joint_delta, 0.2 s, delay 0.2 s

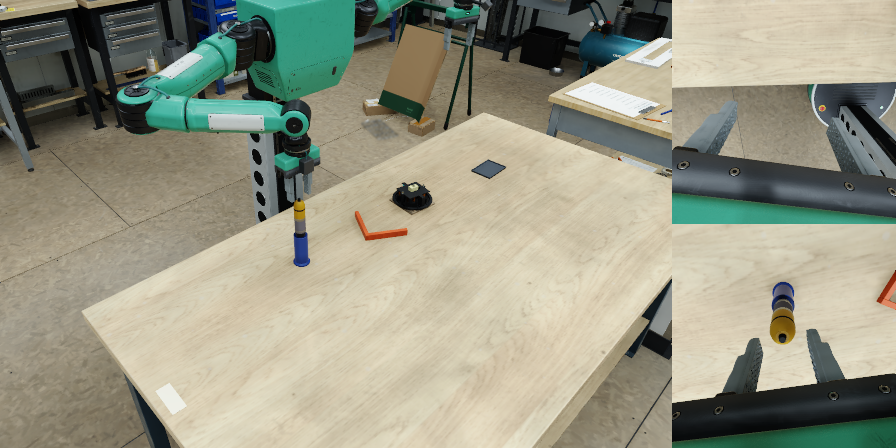R joints 72 71 -77 117 -97 89 -134, 489 -369 231, 0 0 -100, 0 100 0, 46. L joints 60 103 -42 129 -73 101 19, 337 475 407, 0 0 -100, -19 -98 0, 92. Torso joints 690. Base. Camera 1391 -1075 960, -59 55 -59, 68 74 0

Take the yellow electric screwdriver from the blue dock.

R452492479485454446499500 B500500500
